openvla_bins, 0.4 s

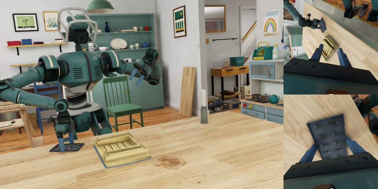R -378 259 1279, 8 98 16, 14 -17 98, 96. L -44 -80 1476, -50 81 -30, 62 58 53, 48. Base. Camera 447, -8 -98 -16

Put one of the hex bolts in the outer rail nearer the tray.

128 129 128 128 128 128 254 128 128 128 128 128 128 111 128 128 128
